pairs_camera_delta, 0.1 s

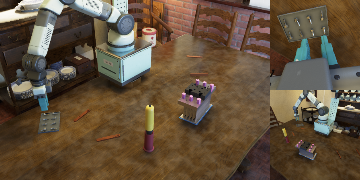R -417 72 1252, 1 83 55, 17 54 -82, 26. Camera 877, 0 -84 -55

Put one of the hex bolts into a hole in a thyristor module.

position x=-33 y=+11 z=+37 rotation rx=+0.0 ry=-2.1 rz=-1.4
